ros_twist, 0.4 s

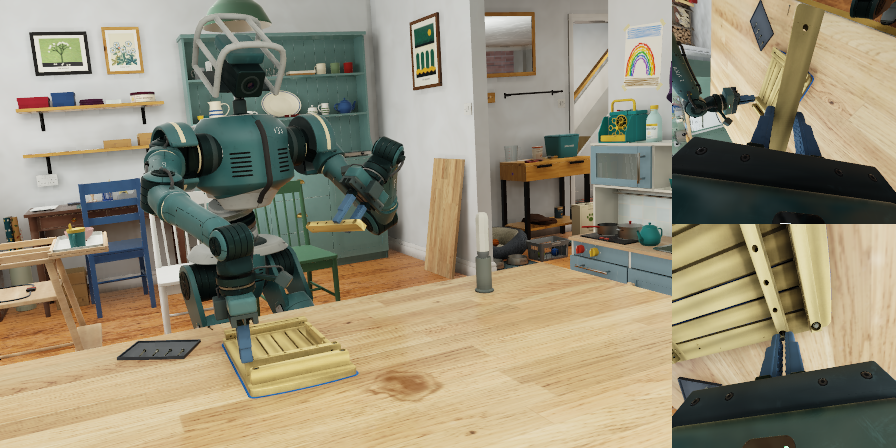R 613 -337 53, -3 3 -100, 94 -33 -4, 6. L 472 5 227, 0 -70 -71, 0 71 -70, 27. Base. Camera 1558 -782 447, -81 57 -16, 58 81 -8

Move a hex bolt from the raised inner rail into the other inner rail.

right_twist: {linear: {x: -0.002, y: 0.000, z: 0.001}, angular: {x: 0.00, y: 0.00, z: 0.00}}
right_gripper: {position: 0.020}
left_twist: {linear: {x: 0.000, y: 0.000, z: 0.000}, angular: {x: 0.00, y: 0.00, z: 0.00}}
left_gripper: {position: 0.000}
cmd_vel: {linear: {x: 0.000, y: 0.000}, angular: {z: 0.000}}
